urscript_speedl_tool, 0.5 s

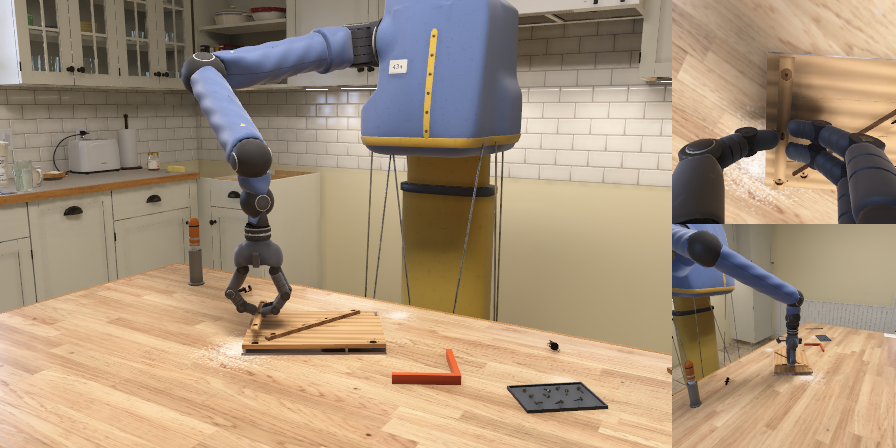R -178 468 1346, 0 100 0, 100 0 1, 8, tips 0 -17 159, 15 13 160, -15 13 161. Base. Camera 523, 0 19 98, 100 0 0

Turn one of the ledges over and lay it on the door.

speedl(in_tool([0.000, 0.001, 0.018, 0.00, 0.00, 0.00]), a=5)
rq_move(255)
set_thumb([0.000, 0.000, 0.000])
set_index([0.000, 0.000, 0.000])
set_middle([0.000, 0.000, 0.000])
set_base([0.000, 0.000, 0.000])
